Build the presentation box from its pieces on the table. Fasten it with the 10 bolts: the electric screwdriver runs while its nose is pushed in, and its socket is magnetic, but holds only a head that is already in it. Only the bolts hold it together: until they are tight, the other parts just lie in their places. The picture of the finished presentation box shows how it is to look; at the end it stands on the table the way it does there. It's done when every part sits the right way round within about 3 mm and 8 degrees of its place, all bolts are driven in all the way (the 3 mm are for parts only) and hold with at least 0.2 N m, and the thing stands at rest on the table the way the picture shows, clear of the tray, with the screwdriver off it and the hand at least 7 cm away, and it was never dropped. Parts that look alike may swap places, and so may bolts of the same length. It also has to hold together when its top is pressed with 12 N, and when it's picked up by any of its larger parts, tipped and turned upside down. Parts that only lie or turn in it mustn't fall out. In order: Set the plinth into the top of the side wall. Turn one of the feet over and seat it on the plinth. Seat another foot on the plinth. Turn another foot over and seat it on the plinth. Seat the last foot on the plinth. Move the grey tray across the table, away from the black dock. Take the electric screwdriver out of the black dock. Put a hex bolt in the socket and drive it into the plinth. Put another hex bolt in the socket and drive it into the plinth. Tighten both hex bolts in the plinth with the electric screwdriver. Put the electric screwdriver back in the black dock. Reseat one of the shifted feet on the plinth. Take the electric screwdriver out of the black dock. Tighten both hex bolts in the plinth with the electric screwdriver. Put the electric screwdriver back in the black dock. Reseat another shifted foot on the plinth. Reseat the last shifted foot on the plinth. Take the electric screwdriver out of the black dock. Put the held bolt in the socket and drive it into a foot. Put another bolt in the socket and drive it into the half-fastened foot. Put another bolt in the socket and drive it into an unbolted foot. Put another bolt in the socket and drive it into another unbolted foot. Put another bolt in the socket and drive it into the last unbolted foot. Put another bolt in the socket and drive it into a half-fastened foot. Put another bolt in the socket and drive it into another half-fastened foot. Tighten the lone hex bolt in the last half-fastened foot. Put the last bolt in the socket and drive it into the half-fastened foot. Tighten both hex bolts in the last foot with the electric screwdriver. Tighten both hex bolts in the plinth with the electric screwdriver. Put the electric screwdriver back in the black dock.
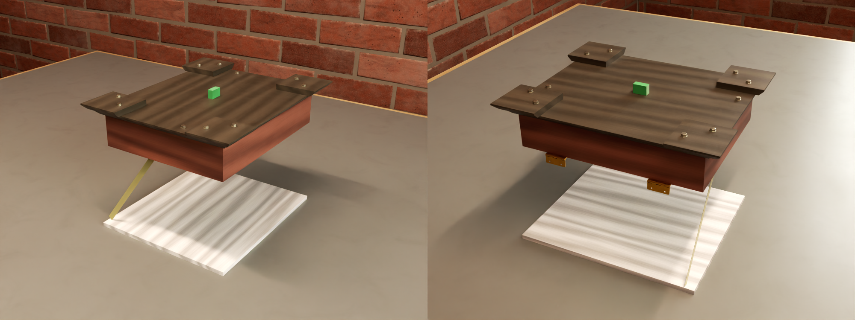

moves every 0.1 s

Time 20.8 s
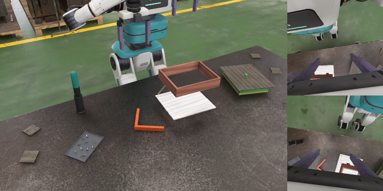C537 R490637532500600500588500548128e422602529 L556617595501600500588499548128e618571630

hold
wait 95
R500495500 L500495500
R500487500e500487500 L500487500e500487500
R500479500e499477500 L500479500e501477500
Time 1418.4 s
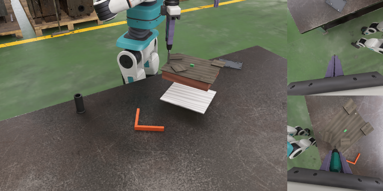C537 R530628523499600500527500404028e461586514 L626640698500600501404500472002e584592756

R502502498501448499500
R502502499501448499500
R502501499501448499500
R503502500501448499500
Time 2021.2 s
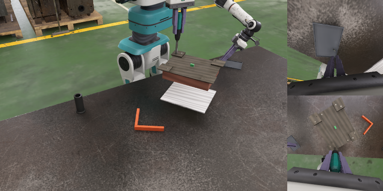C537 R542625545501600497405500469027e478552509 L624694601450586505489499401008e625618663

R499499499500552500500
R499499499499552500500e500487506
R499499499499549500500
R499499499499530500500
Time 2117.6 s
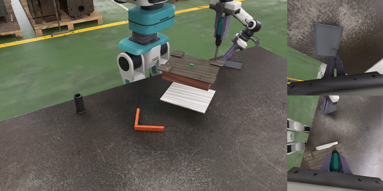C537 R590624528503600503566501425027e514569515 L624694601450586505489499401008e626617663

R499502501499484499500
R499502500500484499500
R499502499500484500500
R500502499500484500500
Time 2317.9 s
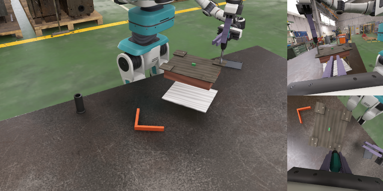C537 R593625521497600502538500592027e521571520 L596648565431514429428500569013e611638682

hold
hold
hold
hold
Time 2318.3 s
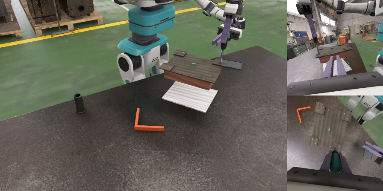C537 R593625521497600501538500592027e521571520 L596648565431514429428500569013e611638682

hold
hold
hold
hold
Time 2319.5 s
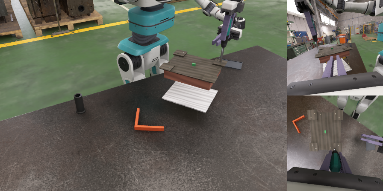C537 R593622521496600501567502574027e522569521 L596648565431514429428500569013e611638682

R500499503497547500500
R500500503498549501500
R500500504498549501500e500495501
R501500504498550500500
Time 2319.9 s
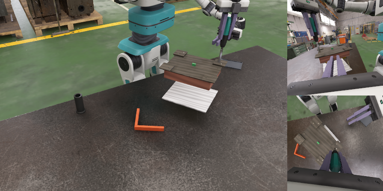C537 R593622522495600500599505509027e522568522 L596648565431514429428500569013e611637681

R501499503497550499500
R500499502497550500500
R500498502498550500500
R500498504498550500500
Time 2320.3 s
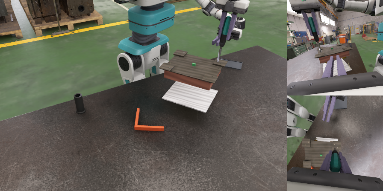C537 R593622523496600500578503437027e522567522 L596648565431514429428500569013e611637681

R500499503497550500500
R501499503497549500500
R501499503497549500500
R500499503497550499500e500493503
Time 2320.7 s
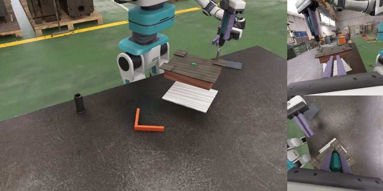C537 R593622525495600499513500401027e522565523 L596648565431514429428500569013e611637681

R500499502497550499500
R500499502497550499500
R501499503497550499500
R501499503497550500500
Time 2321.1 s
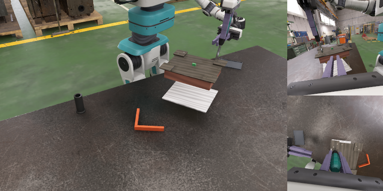C537 R593622526495600498440496420027e522563524 L596648565431514429428500569013e611638682

R501499503497550500500
R500499503497550499500
R500499503497549499500
R501499502497549499500
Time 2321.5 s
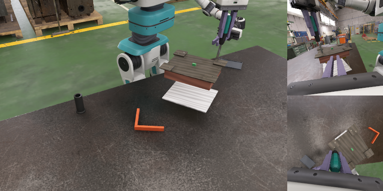C537 R594622527495600497402494483027e523561525 L596648565431514429428500569013e611638682

R501499503496550499500
R500499503496550499500
R500499503497549498500
R501499503497548498500
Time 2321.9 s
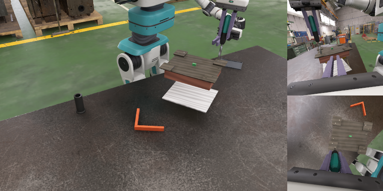C537 R594622529495600496417498556027e523559526 L596648565431514429428500569013e611638682

R500499502498539499500e500493504
R500499502499527499500
R499499502499514500500
R499499501499505500500
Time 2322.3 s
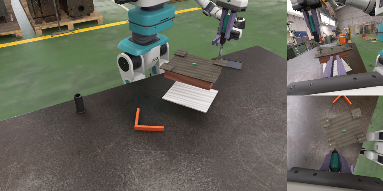C537 R594622529494600496441500581027e523557528 L596648565431514429428500569013e611638682

R500499500
hold
hold
hold
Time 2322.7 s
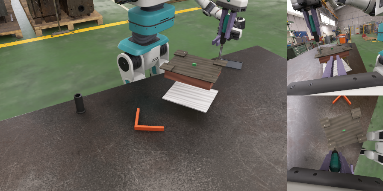C537 R594622529494600496441500581027e523557527 L596648565431514429428500569013e611638682

R500500501
R500501501
R500501501
R500501501
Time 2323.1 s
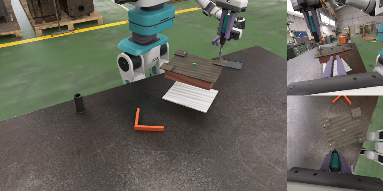C537 R594623530494600496441500581027e523558527 L596648565431514429428500569013e611638682

hold
hold
hold
hold
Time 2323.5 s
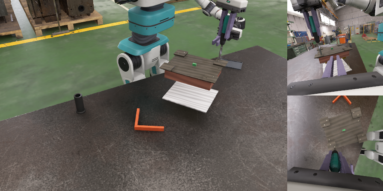C537 R594623530494600496441500581027e523558527 L596648565431514429428500569013e611638682

hold
hold
hold
R497499497
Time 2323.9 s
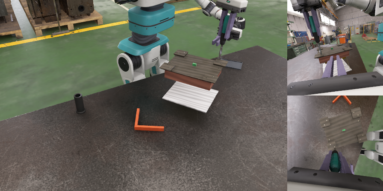C537 R594623530494600496441500581027e523558527 L596648565431514429428500569013e611638682

R495500494
R496501494
R498502497
R500504500
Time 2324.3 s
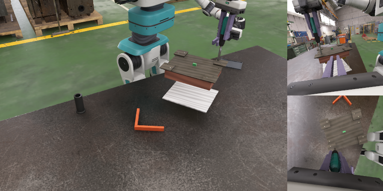C537 R593624528494600496441500581027e521558526 L596648565431514429428500569013e611638682

R500506501
R500506501
hold
R500504501
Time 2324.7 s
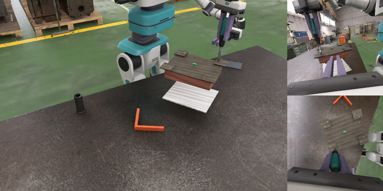C537 R593625528494600493441502581027e522558526 L596648565431514429428500569013e611638682

hold
hold
R499504502
R499504501
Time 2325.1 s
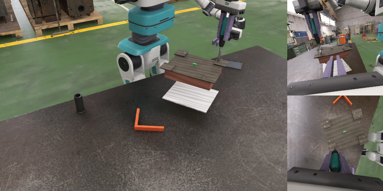C537 R593625528495600493441502581027e522558526 L596648565431514429428500569013e611638681

R499503499
R500503500
R502503502
R500502503
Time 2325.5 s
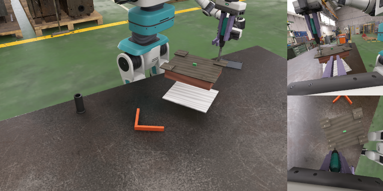C537 R593625528495600496442501581027e521558525 L596648565431514429428500569013e611638682

R498501502
R498500502
R499498501
hold
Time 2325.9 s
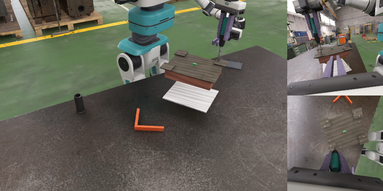C537 R593625528495600495441501581027e521558525 L596648565431514429428500569013e611638682

R499498500
hold
hold
hold
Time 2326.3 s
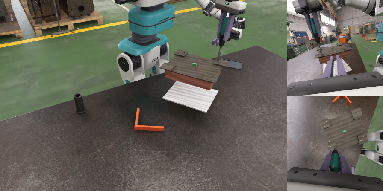C537 R593625528494600496441500581027e521558525 L596648565431514429428500569013e611638682

hold
R500499500
R500502501
R500503501500492500500
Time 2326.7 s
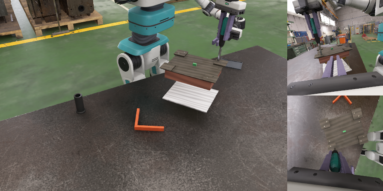C537 R593625528495600495440501580027e521558525 L596648565431514429428500569013e611638682

R501504501500475501500
R501504500501462501500
R500503500499457501500
R500503501499457500500
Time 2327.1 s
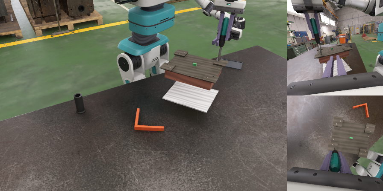C537 R593625528498600493407501536027e521559524 L596648565431514429428500569013e611638682

R500502500500457500500
R502503500501456501500
R502503499501456501500
R501503500500457500500
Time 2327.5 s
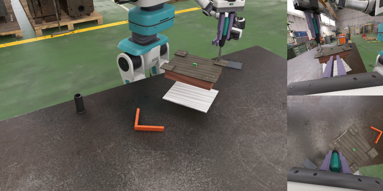C537 R593625528501600493404499472027e519561522 L596648565431514429428500569013e611638682

R500503500500457499500
R501502500501457500500
R502504501499457501500
R502503501499457500500
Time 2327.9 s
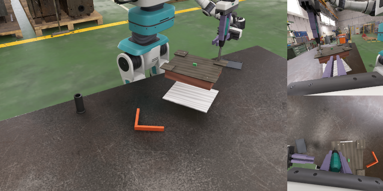C537 R593625528505600496441499419027e517563519 L596648565431514429428500569013e611638682

R501503500500457499500
R501503499500457499500
R502503500500457499500e497504496
R501503501500457499500
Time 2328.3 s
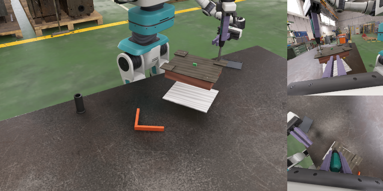C537 R593625528506600500502500400027e516565518 L596648565431514429428500569013e611637682

R501502501500457499500
R501502501501457499500
R501503501501457500500
R501503501501456500500
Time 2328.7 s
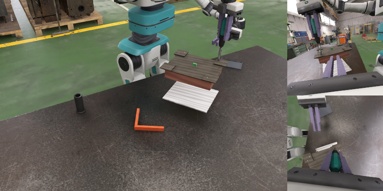C537 R594625528505600504563500422027e516567517 L596648565431514429428500569013e611637681

R501503502501456499500
R500503502501457499500
R500502502501457500500
R500502502501457500500
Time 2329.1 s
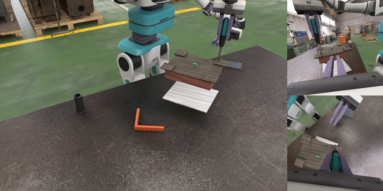C537 R594625528502600506597500476027e518569518 L596648565431514429428500569013e611637681

R500503502501457500500
R499503502501457500500
R499503502501457500500
R499503502501456501500
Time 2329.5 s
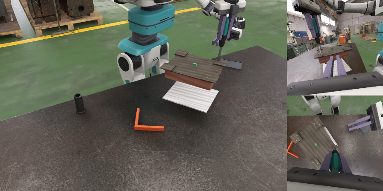C537 R594625528498600505592500540027e520570520 L596648565431514429428500569013e611637681

R499503502501456501500
R498503501501457501500
R498503501501457501500
R499502501501465501500
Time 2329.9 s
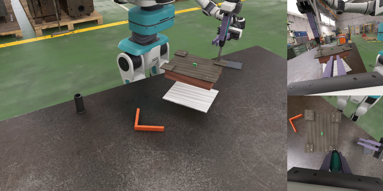C537 R593625528495600503549500587027e522571521 L596648565431514429428500569013e611637682

R499500501501482502500
R499499501
hold
hold
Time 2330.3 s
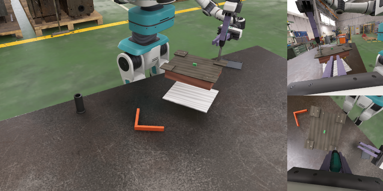C537 R593625528494600502541500591027e523571522 L596648565431514429428500569013e611637681

hold
hold
hold
hold
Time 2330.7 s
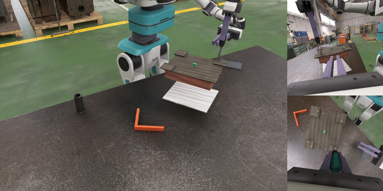C537 R593625528494600502541500591027e523571522 L596648565431514429428500569013e611637681

hold
hold
hold
hold
